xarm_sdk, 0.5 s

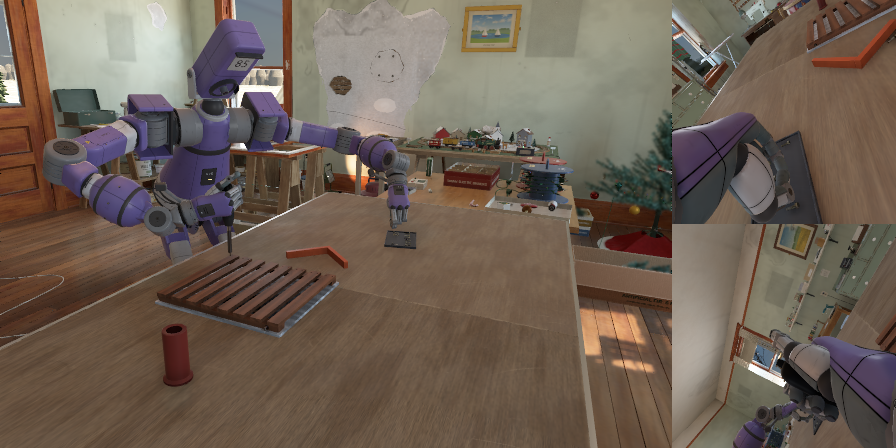R 474 -71 968, -35 89 28, 94 34 7, 0, tips 67 94 79, 21 35 78, 5 30 66, -11 31 65. L 562 403 795, 0 0 -100, -85 53 0, 0, tips 18 -41 107, 19 -53 108, 7 -45 63, -10 -43 56. Base. Camera 1610 -568 1237, -78 56 -29, 58 82 2
right.set_servo_cartesian([474.1, -71.4, 968.2, 14.4, -73.0, -83.8])
right.set_gripper_position(0)
right.move_thumb(67.4, 94.5, 79.3)
right.move_index(20.8, 34.5, 77.5)
right.move_middle(4.9, 30.3, 66.0)
right.move_ring(-11.1, 30.6, 65.1)
left.set_servo_cartesian([562.5, 402.9, 794.6, -179.8, 0.2, -122.3])
left.set_gripper_position(0)
left.move_thumb(18.0, -40.8, 106.6)
left.move_index(19.2, -52.9, 108.3)
left.move_middle(6.6, -45.0, 62.6)
left.move_ring(-10.3, -43.0, 55.6)
base.move(0.0, 0.0, 0.0)

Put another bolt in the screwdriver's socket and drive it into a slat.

right.set_servo_cartesian([474.1, -71.7, 955.0, 14.7, -73.3, -84.1])
right.move_thumb(63.7, 96.0, 79.3)
right.move_index(21.1, 34.3, 73.2)
right.move_middle(5.0, 31.8, 62.4)
right.move_ring(-11.1, 31.3, 63.8)
left.set_servo_cartesian([565.3, 365.3, 823.0, -176.0, 11.4, -135.8])
left.move_thumb(20.8, -56.7, 96.2)
left.move_index(21.9, -38.4, 97.9)
left.move_middle(6.6, -44.3, 63.4)
left.move_ring(-10.3, -42.5, 56.2)
base.move(0.0, -0.1, 0.0)
